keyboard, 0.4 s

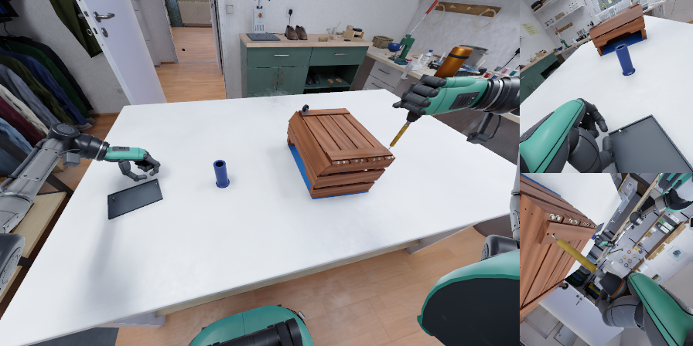R 361 174 448, -48 11 87, -86 14 -49, 0, tips 34 65 102, 20 39 66, 5 37 66, -9 34 62, -22 32 59. L -353 459 386, 23 97 -12, -81 12 -57, 1, tips 18 -35 107, 19 -59 108, 7 -43 74, -10 -40 66, -22 -39 59. Base. Head -14 37. Camera 1243, 3 74 68, 100 -4 0

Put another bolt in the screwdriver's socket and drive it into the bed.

R> d1 f5 w2
